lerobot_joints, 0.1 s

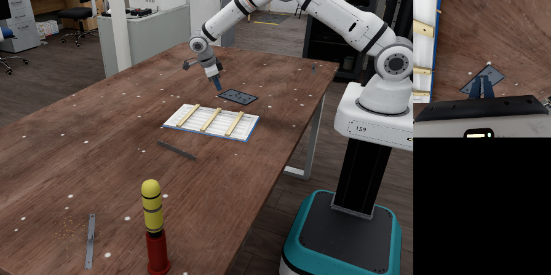R joints 85 55 75 -23 66 -18, 40 -610 59, -37 20 -91, -78 -60 19, 6. Torso joints 463. Base. Camera 1252 -32 603, -76 -40 -51, -46 89 0
{"j1.pos": 84.6, "j2.pos": 55.1, "j3.pos": 75.0, "j4.pos": -22.8, "j5.pos": 66.4, "j6.pos": -17.7, "grip.pos": 6, "t1.pos": 462.6, "forward.pos": 0.0, "left.pos": 0.0, "turn_left.pos": 0.0}

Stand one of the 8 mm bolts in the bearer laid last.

{"j1.pos": 84.1, "j2.pos": 50.5, "j3.pos": 81.6, "j4.pos": -15.8, "j5.pos": 53.3, "j6.pos": -11.3, "grip.pos": 5, "t1.pos": 462.6, "forward.pos": 0.0, "left.pos": 0.0, "turn_left.pos": 0.0}
